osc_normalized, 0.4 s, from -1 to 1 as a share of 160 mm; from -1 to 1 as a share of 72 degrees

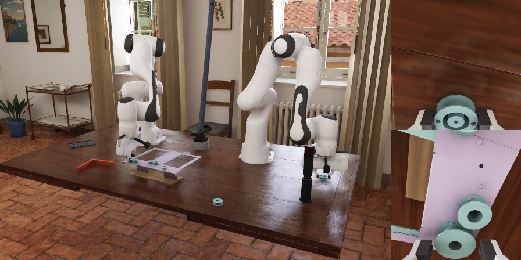R 516 -120 91, 0 0 -100, 98 21 0, 48. L 172 725 19, 0 0 -100, 23 -97 0, 40. Camera 1797 916 669, -85 -45 -27, -46 89 -1

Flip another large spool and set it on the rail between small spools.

[-0.007, 0.193, 0.192, 0.125, 0.068, -0.051, -0.47, 0.112, -0.087, 0.166, -0.047, -0.015, 0.027, 0.12]
